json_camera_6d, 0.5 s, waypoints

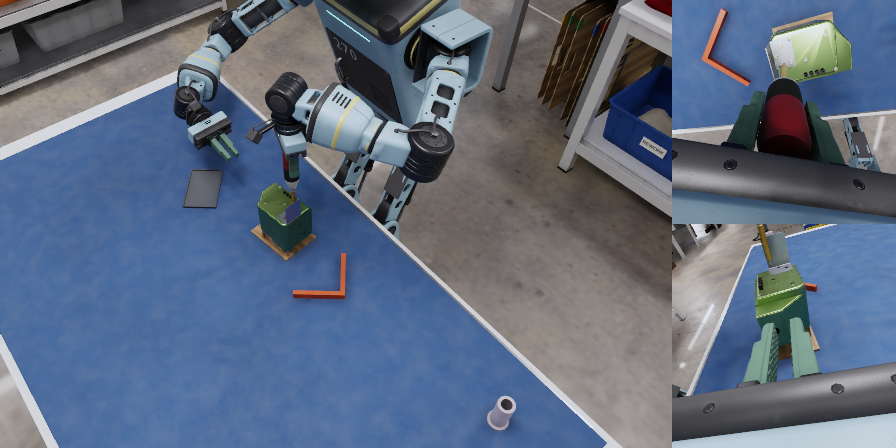R -280 -185 1617, 64 72 -28, -75 51 -41, 14. L -105 -135 1409, -2 63 77, -32 -74 59, 37. Base. Camera 1329, 1 -63 -78
{"right": {"position": [-0.280, -0.185, 1.617], "rotation": [0.154, -0.471, -0.869, -0.754, 0.513, -0.411], "gripper": 0.014}, "left": {"position": [-0.105, -0.135, 1.409], "rotation": [-0.946, 0.241, -0.216, -0.323, -0.736, 0.594], "gripper": 0.037}, "base": [0.000, 0.000, 0.000]}

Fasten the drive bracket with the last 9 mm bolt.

{"right": {"position": [-0.280, -0.185, 1.617], "rotation": [0.152, -0.467, -0.871, -0.757, 0.512, -0.406], "gripper": 0.014}, "left": {"position": [-0.105, -0.129, 1.418], "rotation": [-0.946, 0.241, -0.215, -0.323, -0.737, 0.594], "gripper": 0.027}, "base": [0.000, 0.000, 0.000]}
